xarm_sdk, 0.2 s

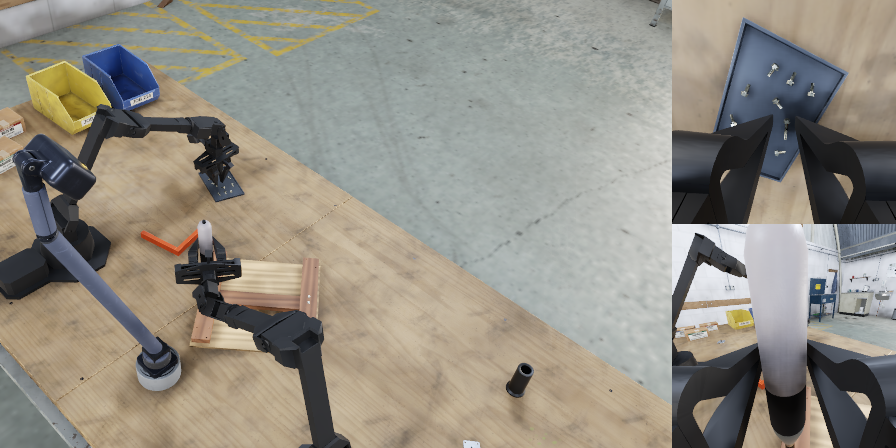R 227 90 215, 59 81 -1, 81 -59 2, 32. L 541 415 30, 0 0 -100, -100 -3 0, 20. Camera -453 -778 1339, 59 43 -69, 66 -74 10
right.set_servo_cartesian([226.7, 90.4, 215.0, 122.8, -88.7, 111.0])
right.set_gripper_position(413)
left.set_servo_cartesian([541.4, 415.0, 29.7, -179.9, 0.2, -88.3])
left.set_gripper_position(259)

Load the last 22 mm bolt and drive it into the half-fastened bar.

right.set_servo_cartesian([226.5, 90.4, 214.3, 118.8, -88.7, 115.0])
right.set_gripper_position(284)
left.set_servo_cartesian([540.8, 421.8, 32.6, -179.8, 0.2, -88.5])
